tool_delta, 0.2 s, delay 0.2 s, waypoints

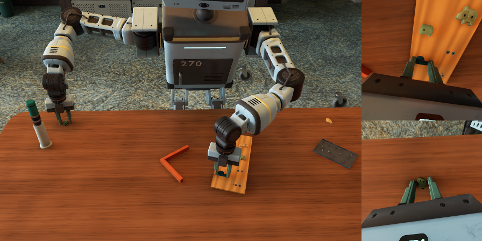R -525 881 1094, 0 100 0, 98 0 21, 32. L 152 873 777, 0 100 0, 96 0 -29, 32. Base. Camera 893, 0 63 78, 100 0 0

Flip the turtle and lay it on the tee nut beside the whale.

R500500502500500500482 L500500500500500499514 B500501500
